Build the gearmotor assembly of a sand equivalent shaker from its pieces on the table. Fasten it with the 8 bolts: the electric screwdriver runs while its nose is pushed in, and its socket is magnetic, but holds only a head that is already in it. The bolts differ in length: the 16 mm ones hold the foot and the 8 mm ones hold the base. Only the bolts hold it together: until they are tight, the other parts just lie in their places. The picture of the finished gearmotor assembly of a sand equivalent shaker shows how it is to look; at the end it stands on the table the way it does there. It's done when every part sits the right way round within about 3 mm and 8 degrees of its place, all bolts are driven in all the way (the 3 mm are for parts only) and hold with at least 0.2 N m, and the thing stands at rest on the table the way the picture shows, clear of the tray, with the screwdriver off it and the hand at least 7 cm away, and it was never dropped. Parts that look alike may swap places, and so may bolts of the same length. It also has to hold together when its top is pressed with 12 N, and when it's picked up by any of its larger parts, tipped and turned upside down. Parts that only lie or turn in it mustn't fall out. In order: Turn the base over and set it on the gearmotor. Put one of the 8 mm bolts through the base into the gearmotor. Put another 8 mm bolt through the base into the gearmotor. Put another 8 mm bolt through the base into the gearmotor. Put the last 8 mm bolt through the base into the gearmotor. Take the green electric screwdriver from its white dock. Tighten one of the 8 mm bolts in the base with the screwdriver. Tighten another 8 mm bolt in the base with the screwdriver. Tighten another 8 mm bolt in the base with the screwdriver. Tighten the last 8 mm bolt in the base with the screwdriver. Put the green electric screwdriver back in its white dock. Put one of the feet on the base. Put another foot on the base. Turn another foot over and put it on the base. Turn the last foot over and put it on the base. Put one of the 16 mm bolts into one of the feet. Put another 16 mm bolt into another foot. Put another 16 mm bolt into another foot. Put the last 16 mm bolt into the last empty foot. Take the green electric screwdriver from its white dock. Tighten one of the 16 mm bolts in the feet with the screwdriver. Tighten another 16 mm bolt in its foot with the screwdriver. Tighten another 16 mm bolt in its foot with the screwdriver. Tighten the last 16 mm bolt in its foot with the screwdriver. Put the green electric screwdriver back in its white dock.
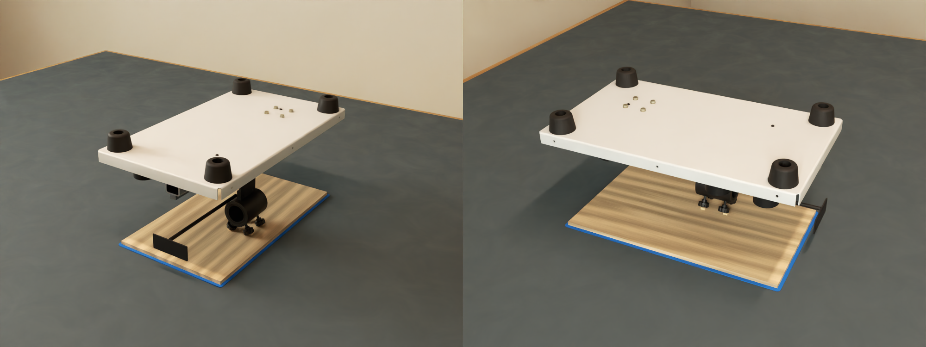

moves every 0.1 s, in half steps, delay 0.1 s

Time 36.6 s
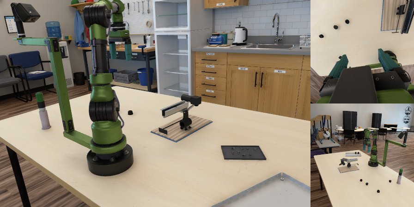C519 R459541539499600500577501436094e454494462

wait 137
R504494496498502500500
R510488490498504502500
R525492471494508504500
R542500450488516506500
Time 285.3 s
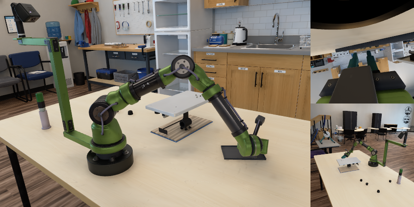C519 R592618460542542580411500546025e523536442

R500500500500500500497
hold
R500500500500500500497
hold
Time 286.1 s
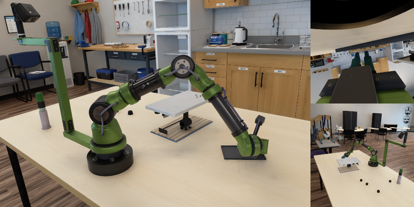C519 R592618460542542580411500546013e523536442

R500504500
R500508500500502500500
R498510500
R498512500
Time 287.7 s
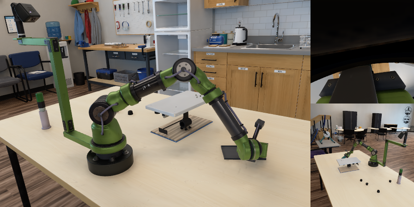C519 R592621460543542580412500547006e524538442

hold
R500502500
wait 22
R500496500
R500488500
R496472508498500500500
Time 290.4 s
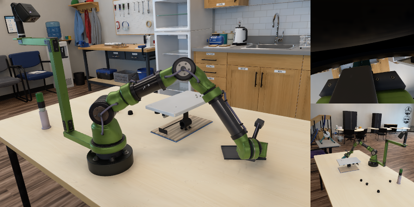C519 R592620460543543580412500547006e523537443

R487454523492498502500
R477444539486494503500
R468444557478490503500
R461450570472486503500
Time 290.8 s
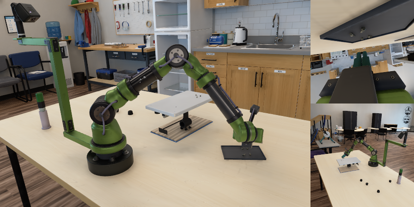C519 R587609469539552576410503543006e516524451

R457456574468484503500
R455458574466484501500
R453460576464484501500
R453462576462482501500
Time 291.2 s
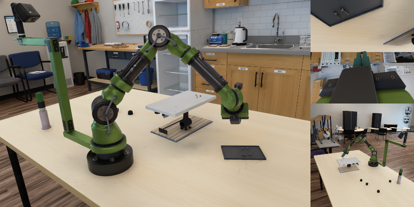C519 R577600485529571565405512530006e501511464

R453462572458478500500
R452462568456476500500
R452462568456476502500
R450462568456476502500
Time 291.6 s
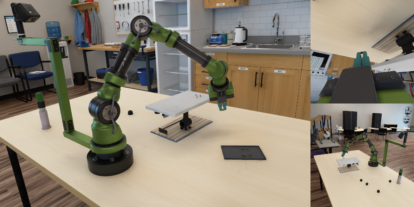C519 R566591500520588542402518508006e486504474

R448464568456474502500
R449468570456474504500
R449472572460476505500
R447476574464478507500e480524557
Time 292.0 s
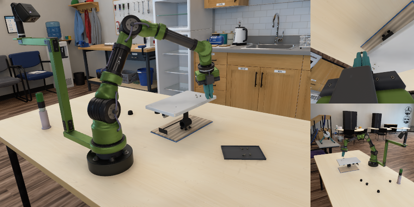C519 R554583516512598515402514484006e477505484

R447484578468480509500
R451496576474482511500
R456510566480484511500
R468520551486488507500
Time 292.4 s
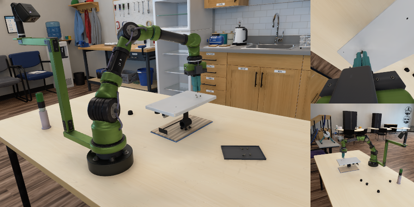C519 R544582532504600496405502468006e475512495

R481526531492494504500
R493526514
R498522504
R500514500
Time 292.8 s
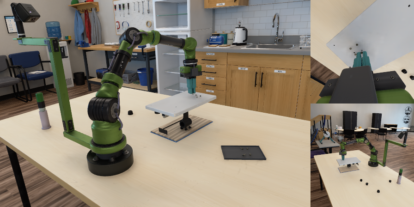C519 R541587536502600492406499466006e476516499

hold
hold
R500500500
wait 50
R500502500
R500504500
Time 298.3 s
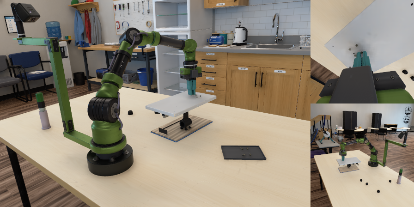C519 R541588536502600492406500466006e476516499

R500504500
R500504500
R500506500
R500506500
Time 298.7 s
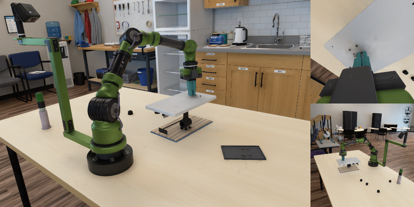C519 R541589536502600492406500466006e476516500

R500506500
hold
hold
hold
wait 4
